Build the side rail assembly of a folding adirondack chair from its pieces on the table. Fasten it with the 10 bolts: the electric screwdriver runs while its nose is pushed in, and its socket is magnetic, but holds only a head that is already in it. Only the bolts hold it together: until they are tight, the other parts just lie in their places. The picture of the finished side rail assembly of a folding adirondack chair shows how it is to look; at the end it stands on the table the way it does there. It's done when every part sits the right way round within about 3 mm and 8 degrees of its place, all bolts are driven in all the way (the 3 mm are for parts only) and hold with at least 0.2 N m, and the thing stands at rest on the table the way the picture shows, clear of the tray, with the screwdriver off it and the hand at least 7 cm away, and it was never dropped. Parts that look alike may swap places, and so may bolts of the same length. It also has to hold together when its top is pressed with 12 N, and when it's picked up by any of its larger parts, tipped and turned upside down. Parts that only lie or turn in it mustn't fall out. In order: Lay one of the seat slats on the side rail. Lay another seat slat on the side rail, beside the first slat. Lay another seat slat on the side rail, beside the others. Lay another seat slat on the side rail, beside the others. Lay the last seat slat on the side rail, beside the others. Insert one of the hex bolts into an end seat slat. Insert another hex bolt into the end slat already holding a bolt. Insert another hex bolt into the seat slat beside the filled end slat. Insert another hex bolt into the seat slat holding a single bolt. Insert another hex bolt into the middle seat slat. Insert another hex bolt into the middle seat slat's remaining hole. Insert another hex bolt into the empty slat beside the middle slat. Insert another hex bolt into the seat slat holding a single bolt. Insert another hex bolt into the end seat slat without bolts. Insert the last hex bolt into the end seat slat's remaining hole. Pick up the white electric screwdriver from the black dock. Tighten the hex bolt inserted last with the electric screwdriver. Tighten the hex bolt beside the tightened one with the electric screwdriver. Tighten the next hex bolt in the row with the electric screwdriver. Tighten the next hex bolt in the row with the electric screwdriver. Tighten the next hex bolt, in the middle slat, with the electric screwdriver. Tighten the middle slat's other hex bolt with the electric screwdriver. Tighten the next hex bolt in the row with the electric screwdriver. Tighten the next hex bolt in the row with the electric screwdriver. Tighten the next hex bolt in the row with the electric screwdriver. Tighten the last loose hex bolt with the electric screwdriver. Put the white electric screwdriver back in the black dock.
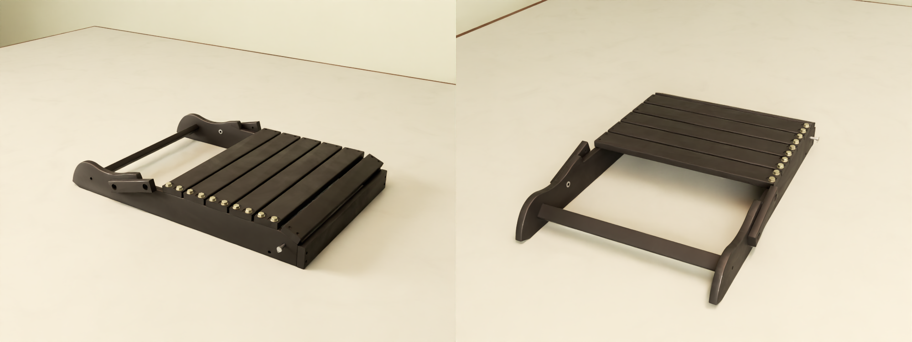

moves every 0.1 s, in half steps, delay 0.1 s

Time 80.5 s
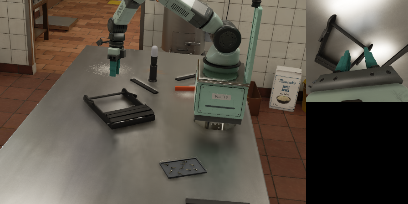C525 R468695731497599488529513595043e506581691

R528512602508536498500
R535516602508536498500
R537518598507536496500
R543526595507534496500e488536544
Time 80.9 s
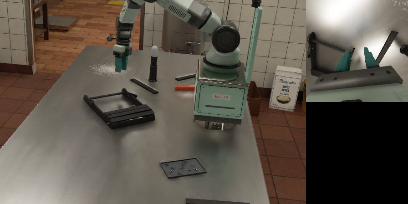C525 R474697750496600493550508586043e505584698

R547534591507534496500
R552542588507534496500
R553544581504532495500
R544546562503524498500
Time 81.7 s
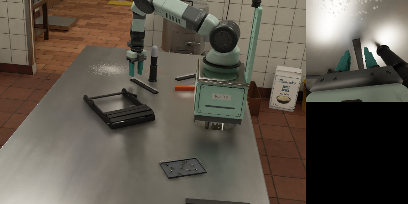C525 R491714777500600500578500563043e503600717

R501504502500502500500
hold
hold
hold
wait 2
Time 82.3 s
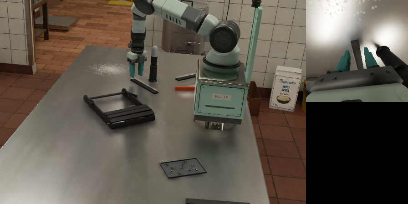C525 R492715778500600500579500562043e503601718

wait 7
R500504500
R499510498
R499518498
R497526499
R497530499
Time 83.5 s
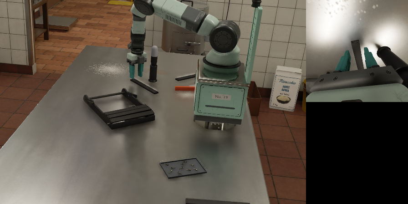C525 R492717777500600500579500562043e503603718

R498528501
R498520501
R498512501
R498506501
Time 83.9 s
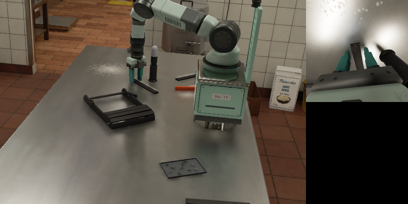C525 R491722777500600500579500562043e502607720

hold
R498500501500500500492
hold
R500500500500500500492
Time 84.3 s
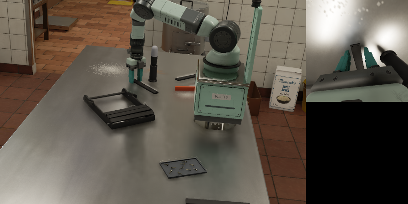C525 R491723778500600500579500562034e502608720

hold
R500500500500500500492
hold
R500500500500500500492
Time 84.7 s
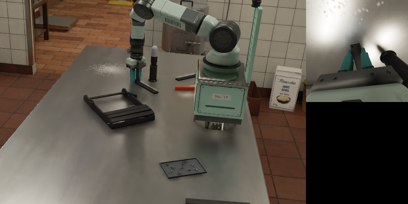C525 R491723778500600500579500562026e502608720

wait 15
R498492497
R494482494500498500500
R487464485500492500500
R477450472500486500500
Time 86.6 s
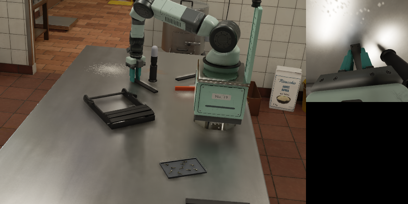C525 R490719776500600500577500564026e502605718

R462440453500480500500
R451442438499474498500
R444446426499468498500
R447456422500468500500
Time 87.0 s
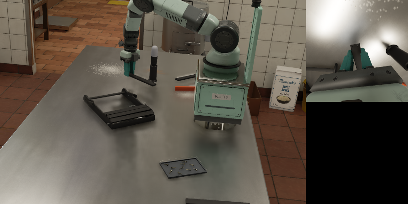C525 R482709766500600500567500574026e502597710

R451464413500466500500
R454472402500464500500
R457476396499464498500
R463480394499464498500
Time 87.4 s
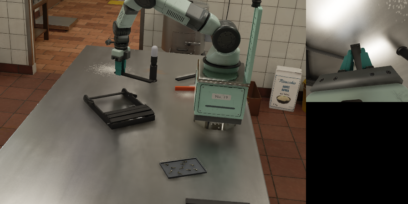C525 R470701745500600500543500590026e502588692

R470484398500464500500e510480432
R472486398498462501500
R474490393498462501500
R476494392500462500500
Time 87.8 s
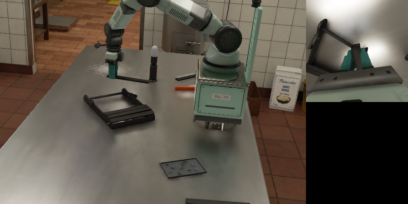C525 R465698726500600500521500598026e504585682

R483500388500462500500
R491504386499462498500
R499508388499462498500
R501512392500462500500
